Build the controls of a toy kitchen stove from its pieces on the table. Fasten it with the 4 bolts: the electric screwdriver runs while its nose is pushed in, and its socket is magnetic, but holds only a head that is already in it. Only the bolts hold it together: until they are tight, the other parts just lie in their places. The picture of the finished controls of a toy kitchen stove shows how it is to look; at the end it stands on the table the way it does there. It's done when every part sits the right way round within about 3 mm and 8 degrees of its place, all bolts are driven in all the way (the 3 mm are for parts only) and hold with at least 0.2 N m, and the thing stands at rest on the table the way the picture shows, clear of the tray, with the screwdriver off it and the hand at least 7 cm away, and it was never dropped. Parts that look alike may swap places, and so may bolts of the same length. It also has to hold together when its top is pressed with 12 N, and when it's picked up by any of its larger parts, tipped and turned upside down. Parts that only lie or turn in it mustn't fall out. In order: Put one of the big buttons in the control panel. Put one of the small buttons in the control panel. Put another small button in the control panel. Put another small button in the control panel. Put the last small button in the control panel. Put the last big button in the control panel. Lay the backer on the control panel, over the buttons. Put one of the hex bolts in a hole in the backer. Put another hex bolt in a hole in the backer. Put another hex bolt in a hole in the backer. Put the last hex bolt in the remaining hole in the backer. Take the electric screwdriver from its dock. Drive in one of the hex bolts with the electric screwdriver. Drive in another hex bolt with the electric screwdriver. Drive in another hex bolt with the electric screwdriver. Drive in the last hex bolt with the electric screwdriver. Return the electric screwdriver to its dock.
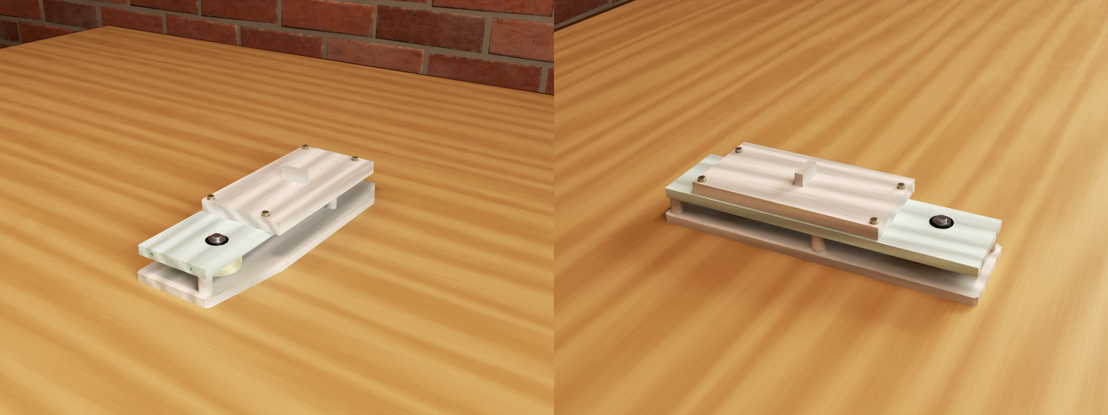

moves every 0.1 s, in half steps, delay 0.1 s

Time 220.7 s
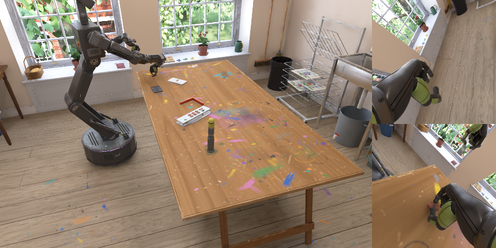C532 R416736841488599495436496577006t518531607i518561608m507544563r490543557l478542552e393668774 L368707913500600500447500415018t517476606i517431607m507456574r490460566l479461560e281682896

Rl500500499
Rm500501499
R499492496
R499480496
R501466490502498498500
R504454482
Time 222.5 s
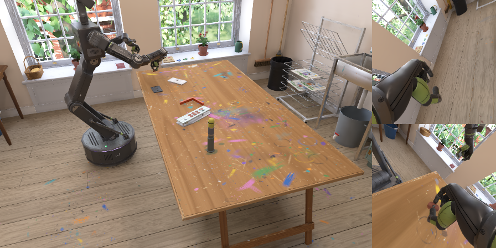C532 R422716822490600497435496576007t518531607i518560608m507545562r489543556l478542551e399668750 L368707913500600500447500415018t517476606i517431607m507456574r490460566l479461560e281682896

B500498500
Ri502488493 B501494500
B501487500
B502480500
B503472500
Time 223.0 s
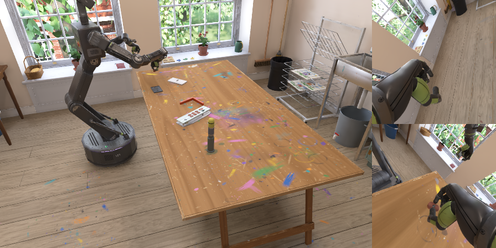C532 R424716820491600497435496576007t518531607i518560608m507545562r489543556l478542551e400668748 L369707911500600500447500415018t517476606i517431607m507456574r490460566l479461560e282682893

B504466500
B504460500
B505454499
B505449499
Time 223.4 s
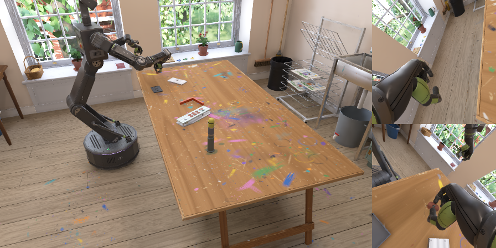C532 R432716808490600497435496576007t518531607i518560608m507545562r489543556l478542551e409668736 L378707899500600500447500415018t517476606i517431607m507456574r490460566l479461560e291682882

B506445500
B506441500
B507437500
B507435499
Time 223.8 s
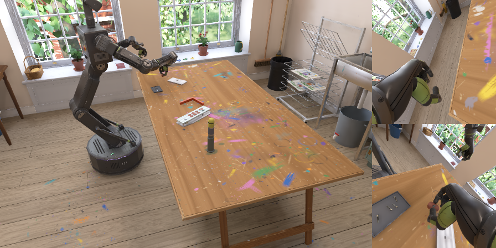C532 R446716789491600497435496576007t518531607i518560608m507545562r489543556l478542551e423668717 L392707881500600500447500415018t517476606i517431607m507456574r490460566l479461560e305682863

B507433499
B507432500
B507431500
B507431500
